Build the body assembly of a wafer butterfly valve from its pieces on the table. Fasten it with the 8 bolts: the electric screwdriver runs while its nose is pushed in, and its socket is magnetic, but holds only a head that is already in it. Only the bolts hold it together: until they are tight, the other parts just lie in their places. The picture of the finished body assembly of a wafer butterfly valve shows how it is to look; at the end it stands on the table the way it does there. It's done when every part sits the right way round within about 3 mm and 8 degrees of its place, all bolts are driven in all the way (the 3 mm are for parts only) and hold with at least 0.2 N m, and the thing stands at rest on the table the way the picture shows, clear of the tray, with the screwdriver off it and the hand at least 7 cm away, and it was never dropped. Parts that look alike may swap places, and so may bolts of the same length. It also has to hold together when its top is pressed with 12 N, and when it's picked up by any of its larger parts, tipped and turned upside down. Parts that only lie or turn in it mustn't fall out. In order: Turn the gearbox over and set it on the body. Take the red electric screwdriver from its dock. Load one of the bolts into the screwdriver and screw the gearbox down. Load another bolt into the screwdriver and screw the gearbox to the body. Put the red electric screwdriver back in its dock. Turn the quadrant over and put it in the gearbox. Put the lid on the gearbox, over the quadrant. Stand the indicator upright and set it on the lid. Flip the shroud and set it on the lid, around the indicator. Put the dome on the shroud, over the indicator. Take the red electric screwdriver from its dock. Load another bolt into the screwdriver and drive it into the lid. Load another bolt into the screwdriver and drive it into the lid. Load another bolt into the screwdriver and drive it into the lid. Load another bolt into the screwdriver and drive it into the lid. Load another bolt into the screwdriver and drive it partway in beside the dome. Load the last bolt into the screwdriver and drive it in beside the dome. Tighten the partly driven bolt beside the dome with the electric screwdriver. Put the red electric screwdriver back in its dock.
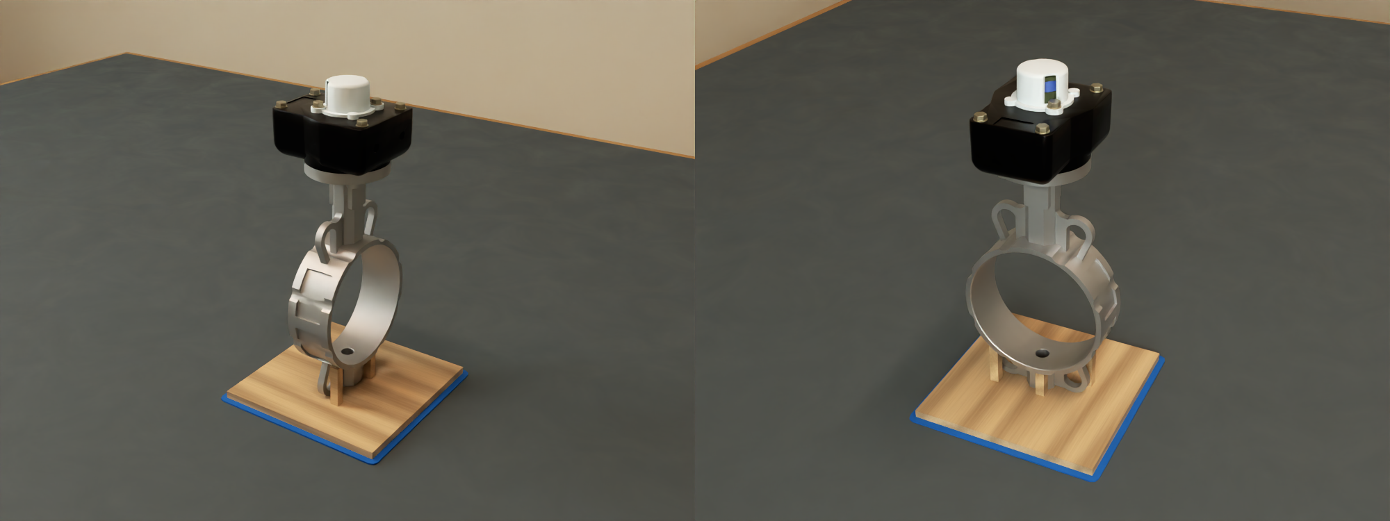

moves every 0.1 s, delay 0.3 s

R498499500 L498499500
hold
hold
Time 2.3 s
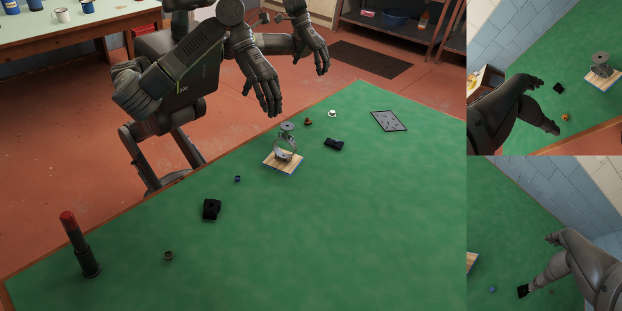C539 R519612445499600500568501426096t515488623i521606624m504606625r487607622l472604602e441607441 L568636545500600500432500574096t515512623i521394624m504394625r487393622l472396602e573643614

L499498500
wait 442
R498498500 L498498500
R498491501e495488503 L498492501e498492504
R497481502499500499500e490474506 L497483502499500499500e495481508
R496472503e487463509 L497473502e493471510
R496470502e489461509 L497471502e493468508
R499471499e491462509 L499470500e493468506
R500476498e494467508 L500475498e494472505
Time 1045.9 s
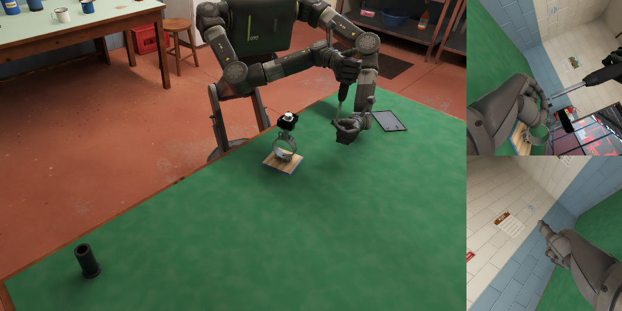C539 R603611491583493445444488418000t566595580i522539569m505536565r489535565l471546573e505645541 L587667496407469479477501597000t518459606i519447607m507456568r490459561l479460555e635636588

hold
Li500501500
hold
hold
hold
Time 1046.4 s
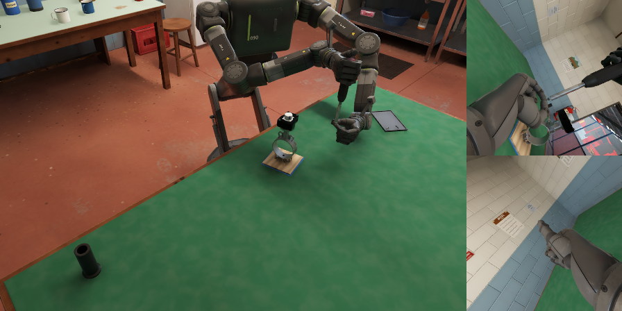C539 R603611491583494445444488418000t566595580i522539569m505536565r489535565l471546573e505645541 L587667496407469479477501597000t518459606i519447607m507456568r490459561l479460555e635636588

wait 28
R498499500
R498500500
hold
hold
R499499500
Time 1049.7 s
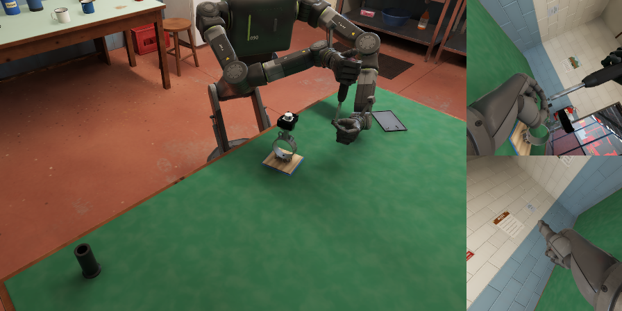C539 R603611491583494445444488418000t566595580i522539569m505536565r489535565l471546573e505645541 L587667496407469479477501597000t518459606i519447607m507456568r490459561l479460555e635636588

hold
hold
R499499501
hold
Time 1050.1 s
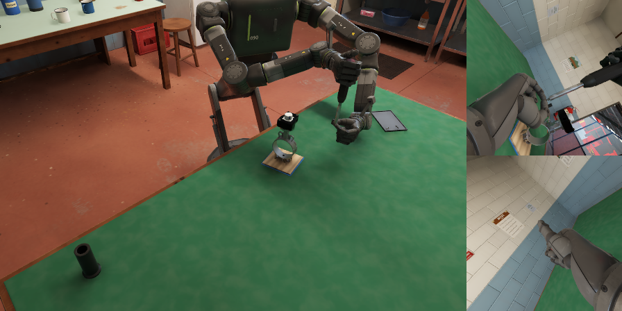C539 R603612490583494445444488418000t566595580i522539569m505536565r489535565l471546573e505645541 L587667496407469479477501597000t518459606i519447607m507456568r490459561l479460555e635636588

R499499502
R498498502
hold
R497499500
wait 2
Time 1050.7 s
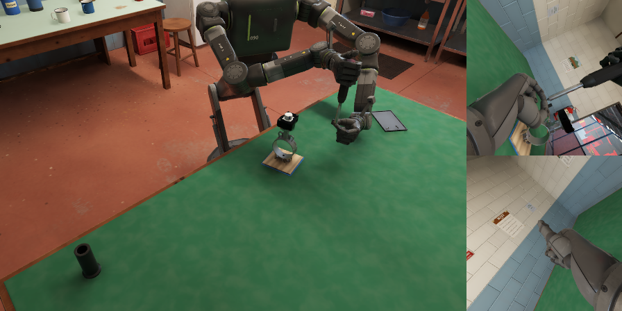C539 R603612491583494445444488418000t566595580i522539569m505536565r489535565l471546573e505645541 L587667496407469479477501597000t518459606i519447607m507456568r490459561l479460555e635636588

R499498500
R499499501
hold
hold
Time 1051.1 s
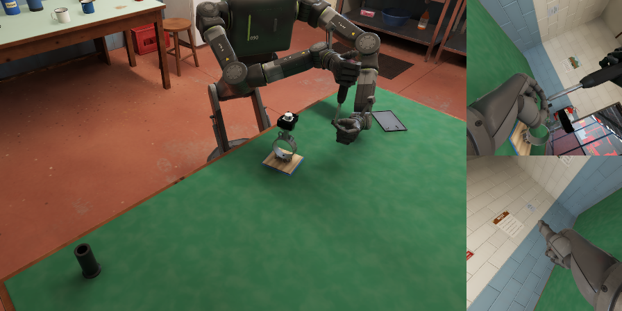C539 R603612490583494445444488418000t566595580i522539569m505536565r489535565l471546573e504646541 L587667496407469479477501597000t518459606i519447607m507456568r490459561l479460555e635636588

R498499501
hold
R499498501
R499496501
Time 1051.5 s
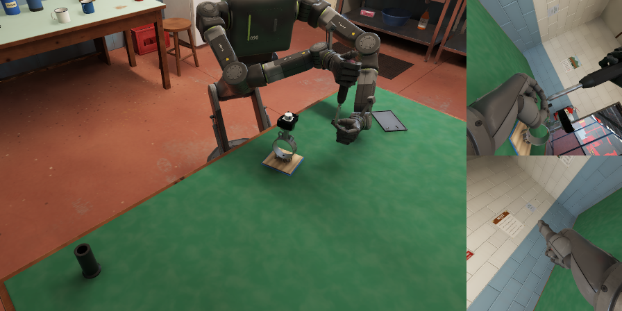C539 R603612491583494445444488418000t566595580i522539569m505536565r489535565l471546573e505646541 L587667496407469479477501597000t518459606i519447608m507456568r490459561l479460555e635636588

R499493501 Lt500498499
R498491501
R498491501
hold
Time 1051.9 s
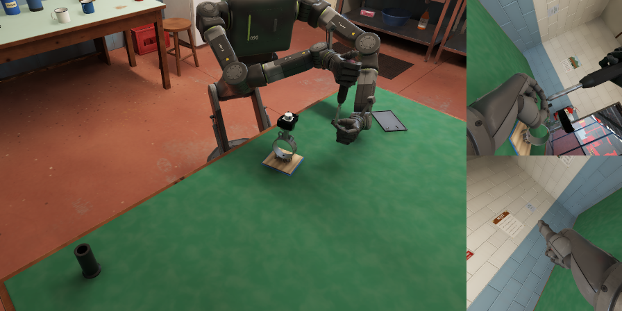C539 R603612491583494445444488418000t566595580i522539569m505536565r489535565l471546573e505646541 L587667496407469479477501597000t518459606i519447608m507456568r490459561l479460555e635636588

hold
hold
hold
hold
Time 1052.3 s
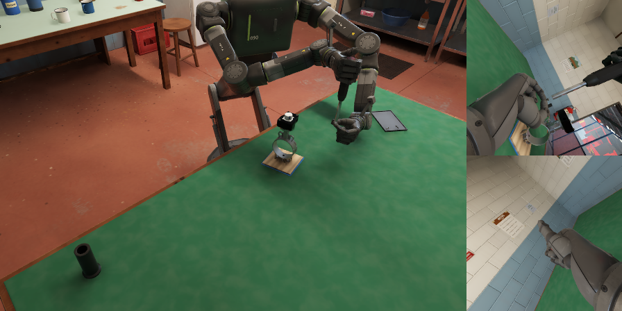C539 R603610491583494445444488418000t566595580i522539569m505536565r489535565l471546573e505645541 L587667496407469479477501597000t518459606i519447608m507456568r490459561l479460555e635636588

hold
hold
hold
Lt501498499
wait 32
Lt500498499
hold
hold
hold
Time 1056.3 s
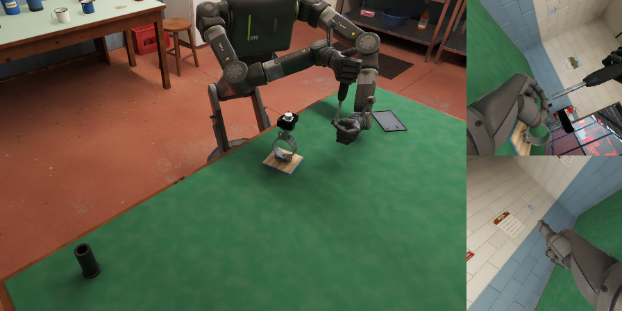C539 R603610491583494445444488418000t566595580i522539569m505536565r489535565l471546573e505645541 L587667496407469479477501597000t518459606i519447608m507456568r490459561l479460555e635636588

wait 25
R499499501
R499500501
R499502501e499499499
R499504501
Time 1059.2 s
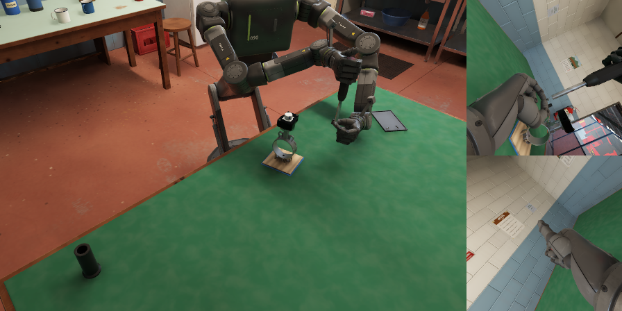C539 R603610491583494445444488418000t566595580i522539569m505536565r489535565l471546573e505645541 L587667496407469479477501597000t518459606i519446608m507456568r490459561l479460555e635636588

R498503500
R498501501
hold
R498499502
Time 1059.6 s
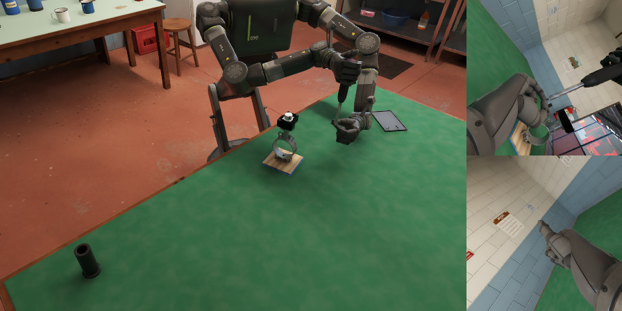C539 R603612491583494445444488418000t566595580i522539569m505536565r489535565l471546573e505645541 L587667496407469479477501597000t518459606i519446608m507456568r490459561l479460555e635636588

R498499501
R498499500 Li500502499
hold
R499499499
hold
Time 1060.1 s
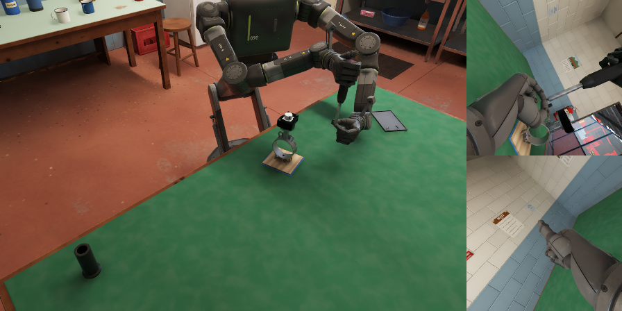C539 R603612491583494445444488418000t566595580i522539569m505536565r489535565l471546573e504645541 L587667496407469479477501597000t518459606i519446608m507456568r490459561l479460555e635636588

R500498501
R499498502
hold
R498499502
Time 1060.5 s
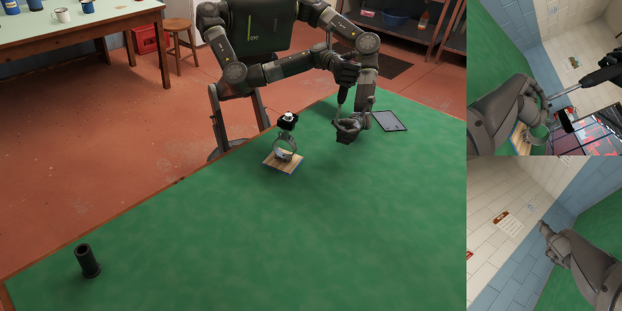C539 R603613490583494445444488418000t566595580i522539569m505536565r489535565l471546573e504645541 L587667496407469479477501597000t518459606i519446608m507456568r490459561l479460555e635636588

R498500501
hold
R498500500500500500500
hold
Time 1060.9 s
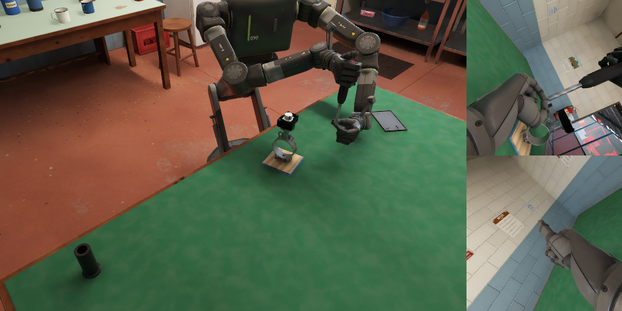C539 R603613491583494445444488418000t566595580i522539569m505536565r489535565l471546573e505646541 L587667496407469479477501597000t518459606i519447608m507456568r490459561l479460555e635636588

R498498501
R499496501
R499494501
R499491501
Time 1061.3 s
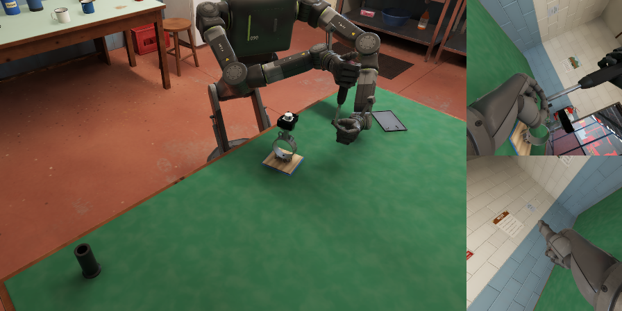C539 R603613490583494445444488418000t566595580i522539569m505536565r489535565l471546573e504646541 L587667496407469479477501597000t518459606i519446608m507456568r490459561l479460555e635636588

R498490501
hold
hold
R499498501
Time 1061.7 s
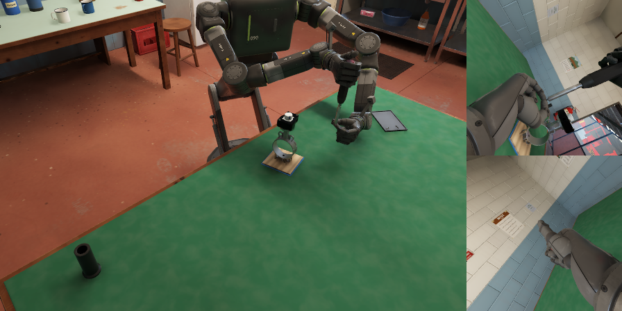C539 R603612490583494445444488418000t566595580i522539569m505536565r489535565l471546573e505645541 L587667496407469479477501597000t518459606i519446608m507456568r490459561l479460555e635636588

hold
hold
hold
hold
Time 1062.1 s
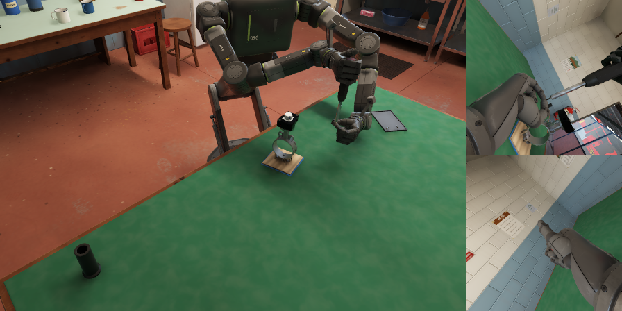C539 R603610490583494445444488418000t566595580i522539569m505536565r489535565l471546573e505645541 L587667496407469479477501597000t518459606i519447608m507456568r490459561l479460555e635636588

hold
hold
hold
hold
hold
hold
hold
hold
hold
hold
hold
Lt499499499
hold
hold
Lt500499500
Lt501499500
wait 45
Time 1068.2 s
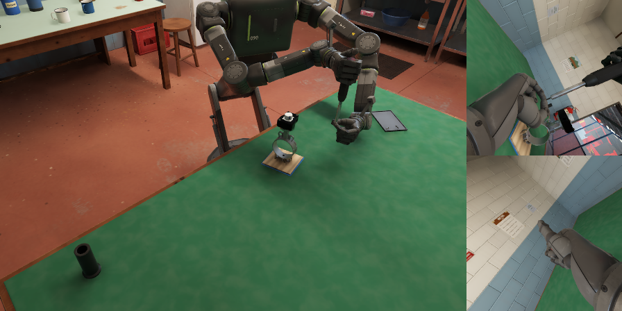C539 R603610490583494445444488418000t566595580i522539569m505536565r489535565l471546573e505645541 L587667496407469479477501597000t518459606i519447607m507456568r490459561l479460555e635636588

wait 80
Li500501500
Lt500499500i500501500
Lt500501500i500499500
Lt500502500i500498500
Lt500503500i500497500
Lt500507500i499494500m500500502r500500502l500500502
Lm500501504l500501503
Li499496500m500500502
Lm500500502r500500502l500501502
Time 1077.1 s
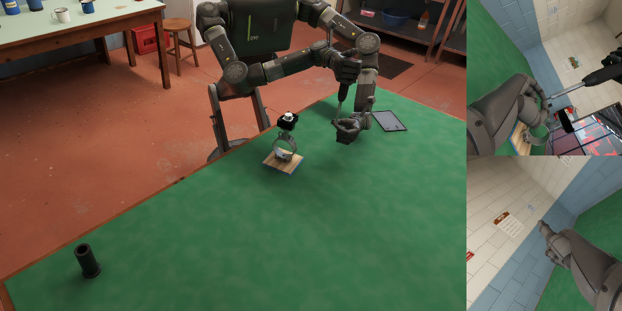C539 R603610490583494445444488418000t566595580i522539569m505536565r489535565l471546573e505645541 L587667496407469479477501597000t518460606i519445608m507456568r490459561l479460555e635636588

Lm499500502l500500502
R498496501 Lr500500502
R498489501e501492497 Lm500500502
R497479500 Lm500500502r500501501
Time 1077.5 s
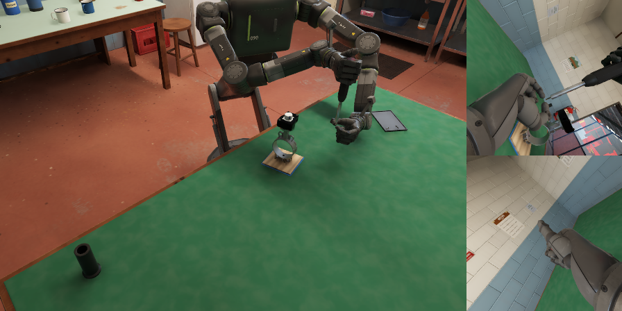C539 R603610490583494445444488418000t566595580i522539569m505536565r489535565l471546573e505645541 L587667496407469479477501597003t518466606i518440608m507456571r490459563l479461558e635636588

R494470500500499501500 Lr500501501
R486466499500497501500e490486491
R472468496500494500500
R460476492501492500500e458495485 L498499501
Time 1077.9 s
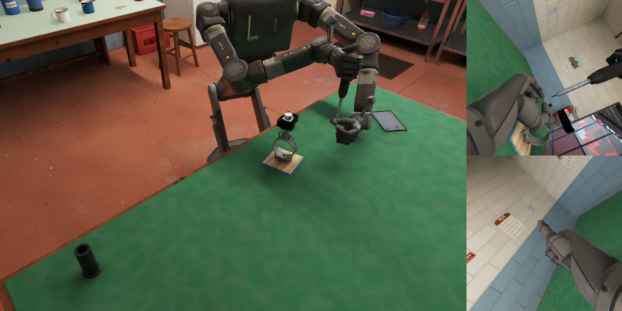C539 R602605490583494445444488418000t566595580i522539569m505536565r489535565l471546573e505643540 L587667496407469479477501597003t518466606i518439608m506457574r490459565l479461559e635636588

R452485491501490500500
R451492491500489500500e442502491
R452497491500489500500
R454498491500490500500e443500499
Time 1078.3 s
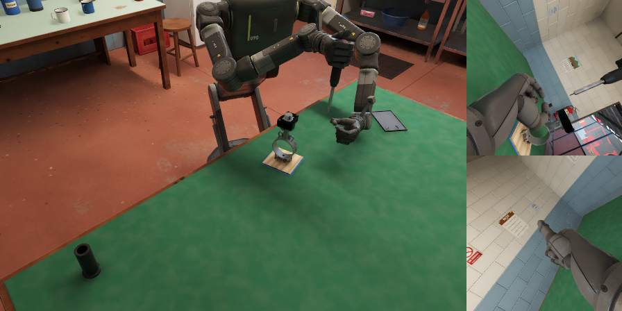C539 R591595488587494452452489413000t566595580i522539569m505536565r489535565l471546573e496639535 L587667496407469479477501597003t518466606i518439608m506457574r490460566l479461559e635636588

R458501493500492500500
R465504495500493500500e456500504
R474509496
R483511497500497501500
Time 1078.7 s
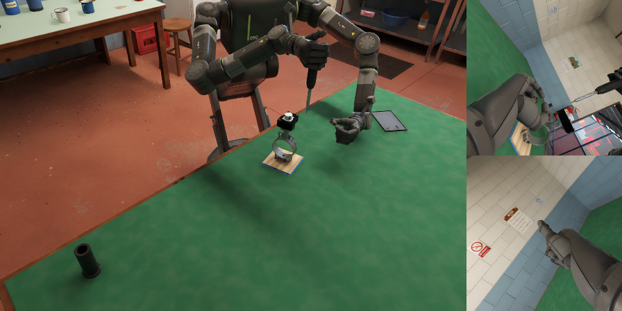C539 R572594484593493465464489407000t566595580i522539569m505536565r489535565l471546573e473640533 L587667496407469479477501597003t518466606i518439608m506457574r490460566l479461559e635636588

R492510500
R497507501m500503495
R499505501
R500503501
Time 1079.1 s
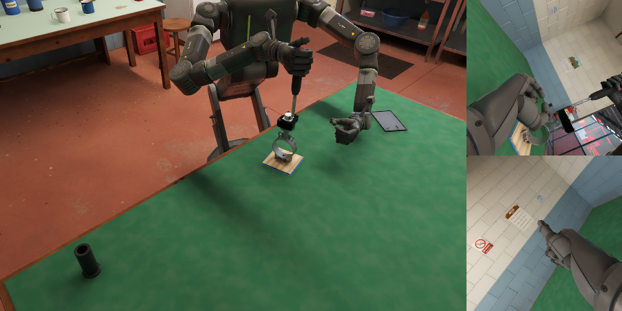C539 R563598483595493471470489405000t566595580i522539569m505536565r489535565l471546573e459642535 L587667496407469479477501597003t518466606i518439608m506457574r490460566l479461559e635636588

hold
hold
hold
hold
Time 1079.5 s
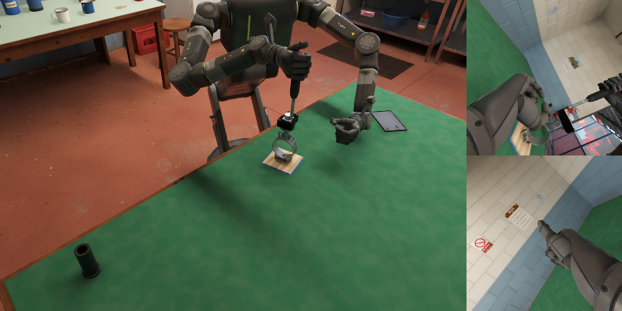C539 R563601483595493471470489405000t566595580i522539569m505536565r489535565l471546573e458644536 L587667496407469479477501597003t518466606i518439608m506457574r490460566l479461559e635636588

hold
hold
hold
hold
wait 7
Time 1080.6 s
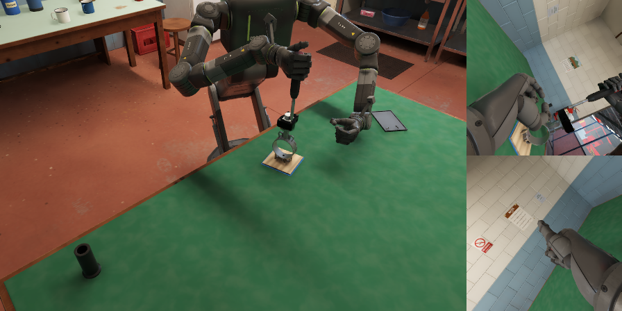C539 R563601483595493471470489405000t566595580i522539569m505536565r489535565l471546573e458644536 L587667496407469479477501597003t518466606i518439608m506457574r490460566l479461559e635636588

hold
hold
hold
hold
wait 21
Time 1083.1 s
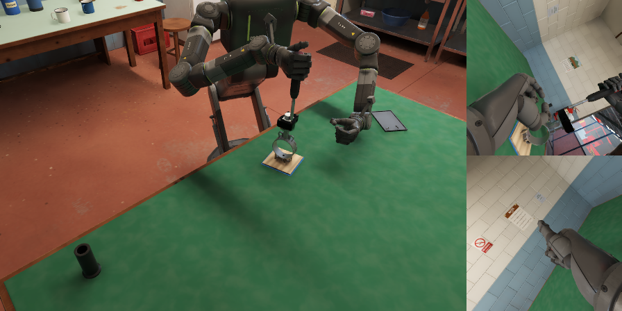C539 R563601483595493471470489405000t566595580i522539569m505536565r489535565l471546573e458644536 L587667496407469479477501597003t518466606i518439608m506457574r490460566l479461559e635636588

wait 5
R500499501501500501500
R500499501502500501500
R500498502
R500498502
hold
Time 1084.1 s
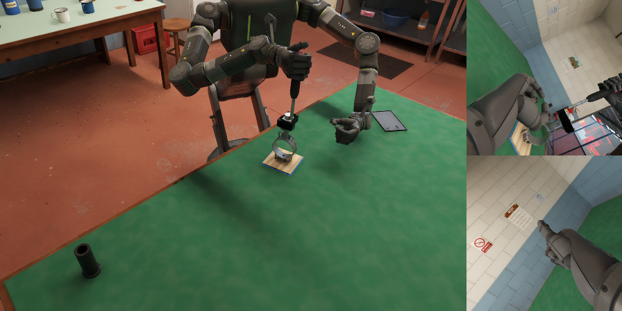C539 R563601483595494471470490405000t566595580i522539569m505536565r489535565l471546573e458644536 L587667496407469479477501597003t518466606i518439608m506457574r490460566l479461559e635636588

hold
hold
hold
hold
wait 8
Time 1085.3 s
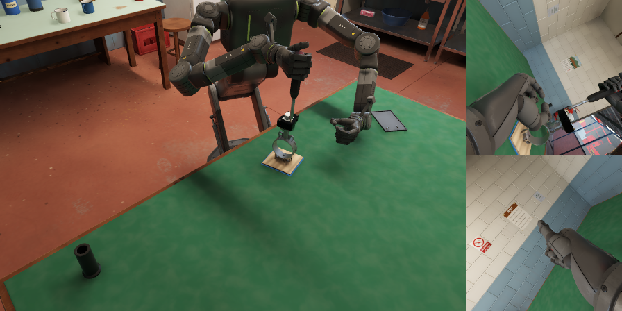C539 R563601483595494470470491405000t566595580i522539569m505536565r489535565l471546573e458643536 L587667496407469479477501597003t518466606i518439608m506457574r490460566l479461559e635636588

hold
hold
hold
hold
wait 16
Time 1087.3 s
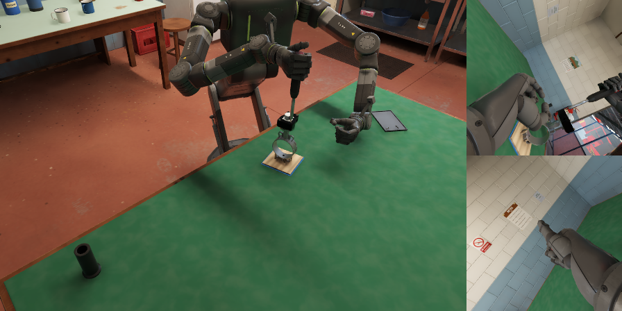C539 R563601483595494470470491405000t566595580i522539569m505536565r489535565l471546573e458643536 L587667496407469479477501597003t518466606i518439608m506457574r490460566l479461559e635636588

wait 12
R500500501
R500501501e499498500
R500501502
R499500502
hold
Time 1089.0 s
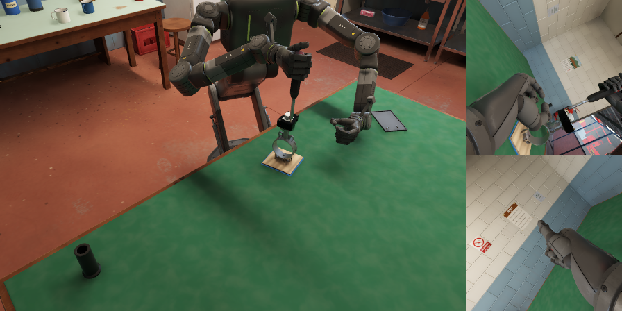C539 R563601483595494470470490405000t566595580i522539569m505536565r489535565l471546573e458644536 L587667496407469479477501597003t518466606i518439608m506457574r490460566l479461559e635636588

R499500501
hold
R499499500
hold
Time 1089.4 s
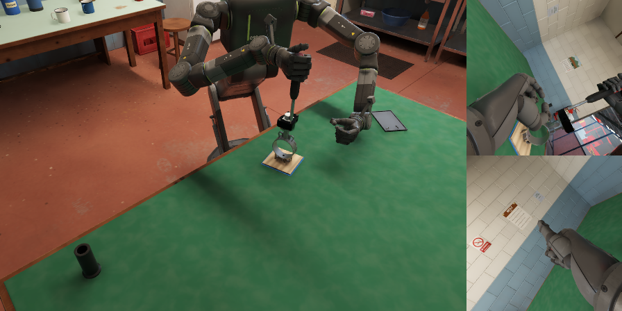C539 R563602483595494470470491405000t566595580i522539569m505536565r489535565l471546573e457644536 L587667496407469479477501597003t518466606i518439608m506457574r490460566l479461559e635636588

R501499501
R501499502
R500499503
hold
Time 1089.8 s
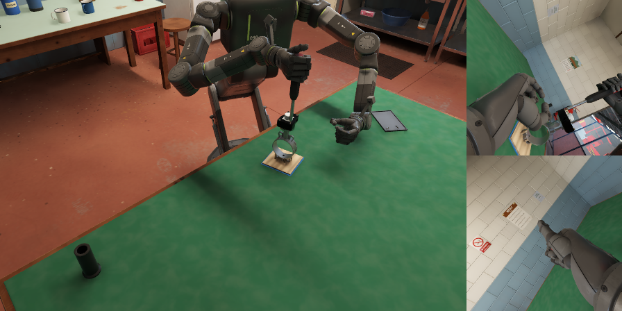C539 R563602483595494470470491405000t566595580i522539569m505536565r489535565l471546573e457644536 L587667496407469479477501597003t518466606i518439608m506457574r490460566l479461559e635636588

R498499501
hold
hold
R500499501
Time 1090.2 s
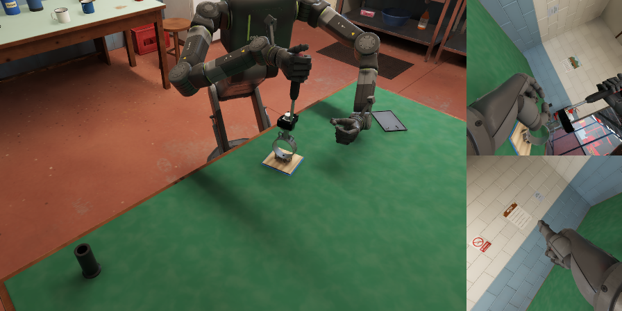C539 R563602483595494470470490405000t566595580i522539569m505536565r489535565l471546573e457644536 L587667496407469479477501597003t518466606i518439608m506457574r490460566l479461559e635636588

hold
R500500501
R500500502
R500500502
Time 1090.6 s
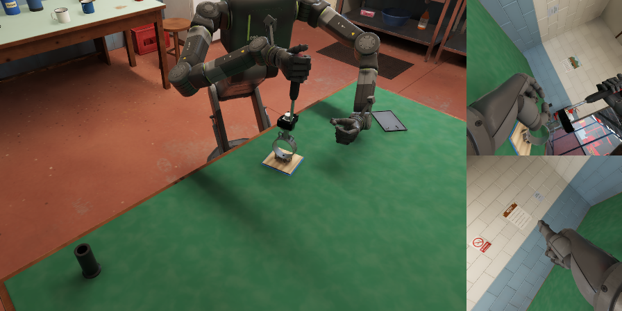C539 R563602483595494470470491405000t566595580i522539569m505536565r489535565l471546573e457644536 L587667496407469479477501597003t518466606i518439608m506457574r490460566l479461559e635636588

R500500501
R500500501
R500500501
hold
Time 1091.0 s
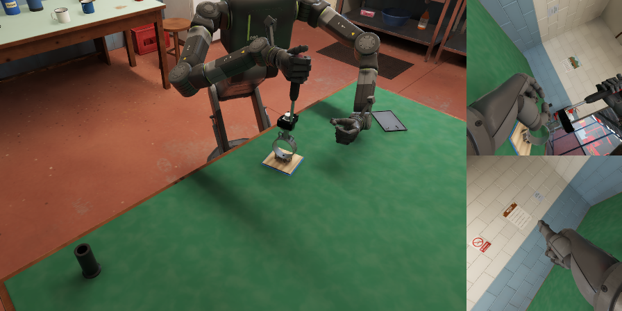C539 R563603483595494470470491405000t566595580i522539569m505536565r489535565l471546573e457645536 L587667496407469479477501597003t518466606i518439608m506457574r490460566l479461559e635636588

R499499501
R499500501
hold
hold
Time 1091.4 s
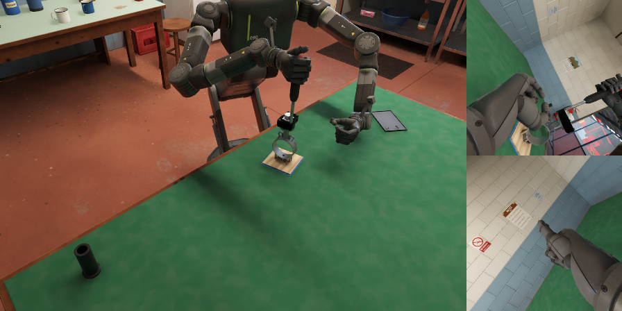C539 R563604483595494470470491405000t566595580i522539569m505536565r489535565l471546573e457645537 L587667496407469479477501597003t518466606i518439608m506457574r490460566l479461559e635636588

R500500501
hold
R499501501
R499498501
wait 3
